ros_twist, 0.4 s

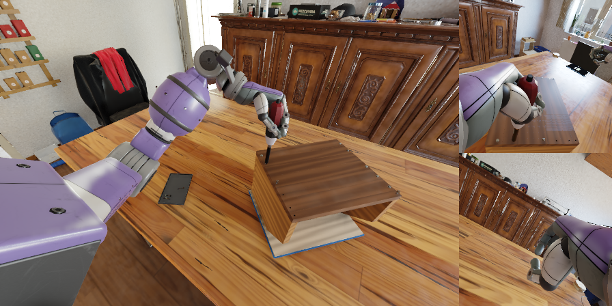R 538 -350 303, 51 13 -85, 86 0 51, 1, tips 18 35 107, 18 59 108, 6 43 74, -10 40 66. L 509 157 331, -33 -64 -69, -87 50 -4, 0, tips 15 -42 123, 24 -48 124, 6 -44 121, -10 -44 55. Base. Head 35 40. Camera 154 49 565, 62 44 -64, 58 -81 0

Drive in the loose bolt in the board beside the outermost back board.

right_twist: {linear: {x: 0.000, y: 0.000, z: 0.000}, angular: {x: 0.00, y: 0.00, z: 0.00}}
right_gripper: {position: 0.002}
right_thumb: {thumb_x: 0.000, thumb_y: 0.000, thumb_z: 0.000}
right_index: {index_x: 0.000, index_y: 0.000, index_z: 0.000}
right_middle: {middle_x: 0.000, middle_y: 0.000, middle_z: 0.000}
right_ring: {ring_x: 0.000, ring_y: 0.000, ring_z: 0.000}
left_twist: {linear: {x: 0.000, y: 0.000, z: -0.002}, angular: {x: 0.00, y: 0.00, z: 0.00}}
left_gripper: {position: 0.000}
left_thumb: {thumb_x: 0.000, thumb_y: 0.000, thumb_z: 0.000}
left_index: {index_x: 0.000, index_y: 0.000, index_z: 0.000}
left_middle: {middle_x: 0.000, middle_y: 0.000, middle_z: 0.000}
left_ring: {ring_x: 0.000, ring_y: 0.000, ring_z: 0.000}
cmd_vel: {linear: {x: 0.000, y: 0.000}, angular: {z: 0.000}}
head: {pan: 0.00, tilt: 0.00}
